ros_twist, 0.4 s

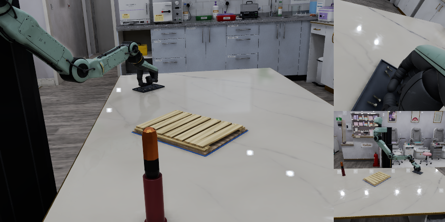R -250 698 15, -15 0 -99, -20 98 3, 0, tips 22 45 129, 24 68 131, 8 52 89, -13 49 79. Base. Camera 1287 -96 445, -82 48 -32, 52 85 -5

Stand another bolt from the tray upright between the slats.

twist: {linear: {x: 0.058, y: -0.017, z: 0.002}, angular: {x: 0.00, y: 0.00, z: 0.00}}
gripper: {position: 0.000}
thumb: {thumb_x: 0.000, thumb_y: 0.000, thumb_z: 0.000}
index: {index_x: 0.000, index_y: 0.000, index_z: 0.000}
middle: {middle_x: 0.000, middle_y: 0.000, middle_z: 0.000}
ring: {ring_x: 0.000, ring_y: 0.000, ring_z: 0.000}
cmd_vel: {linear: {x: 0.000, y: 0.000}, angular: {z: 0.000}}
